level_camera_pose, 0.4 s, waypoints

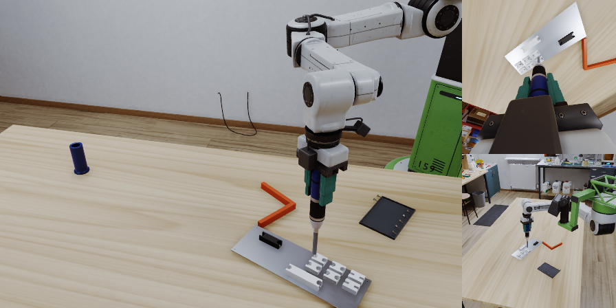R 180 510 662, 5 100 -4, -51 5 86, 33. Base. Camera 721, 0 53 85, 100 0 0
R545628416505600496449505586033 B500500500

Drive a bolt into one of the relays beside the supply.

R544631412501600500450501586015
